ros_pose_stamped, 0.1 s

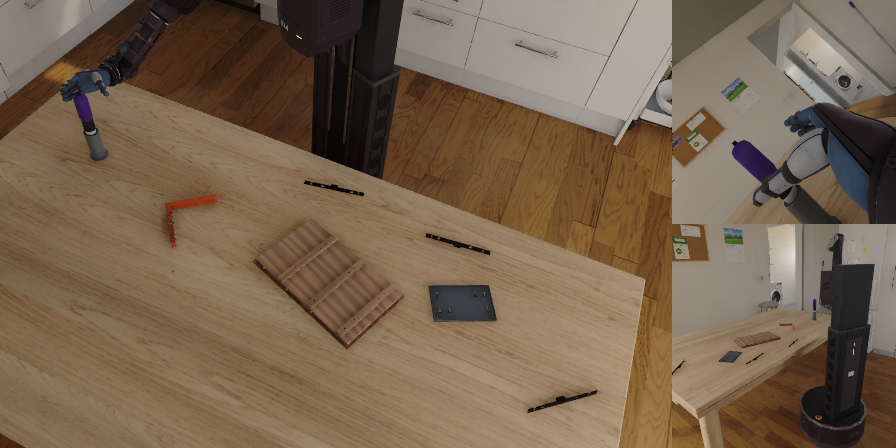R 579 -296 160, 43 89 13, 87 -45 20, 81, tips 13 -11 103, 18 89 104, 3 90 106, -11 90 102, -24 88 86. Base. Camera 906 1034 1208, -43 -45 -79, -77 64 6
pose: {position: {x: 0.5790, y: -0.2961, z: 0.1604}, orientation: {x: -0.519, y: -0.404, z: -0.675, w: 0.333}}
gripper: {position: 0.0806}
thumb: {thumb_x: 0.0129, thumb_y: -0.0108, thumb_z: 0.1031}
index: {index_x: 0.0178, index_y: 0.0892, index_z: 0.1041}
middle: {middle_x: 0.0032, middle_y: 0.0895, middle_z: 0.1056}
ring: {ring_x: -0.0106, ring_y: 0.0898, ring_z: 0.1021}
little: {little_x: -0.0239, little_y: 0.0878, little_z: 0.0856}
base: {forward: 0.0000, left: 0.0000, turn_left: 0.000}

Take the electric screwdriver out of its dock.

pose: {position: {x: 0.5951, y: -0.2651, z: 0.1647}, orientation: {x: -0.519, y: -0.404, z: -0.675, w: 0.333}}
thumb: {thumb_x: 0.0128, thumb_y: -0.0102, thumb_z: 0.1037}
index: {index_x: 0.0176, index_y: 0.0886, index_z: 0.1047}
middle: {middle_x: 0.0032, middle_y: 0.0897, middle_z: 0.1056}
ring: {ring_x: -0.0105, ring_y: 0.0905, ring_z: 0.1017}
little: {little_x: -0.0240, little_y: 0.0884, little_z: 0.0857}
base: {forward: 0.0000, left: -0.0001, turn_left: 0.000}
